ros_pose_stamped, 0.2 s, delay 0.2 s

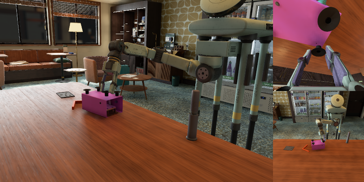R 740 -255 155, 40 24 -88, -51 86 0, 43. Base. Camera 1305 698 419, -61 -76 -24, -78 62 2
pose: {position: {x: 0.7404, y: -0.2552, z: 0.1548}, orientation: {x: -0.259, y: 0.935, z: 0.062, w: 0.233}}
gripper: {position: 0.0434}
base: {forward: 0.0000, left: 0.0000, turn_left: 0.000}

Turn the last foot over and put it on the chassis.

pose: {position: {x: 0.7403, y: -0.2619, z: 0.1508}, orientation: {x: -0.256, y: 0.936, z: 0.062, w: 0.235}}
gripper: {position: 0.0388}
base: {forward: 0.0000, left: -0.0001, turn_left: 0.000}
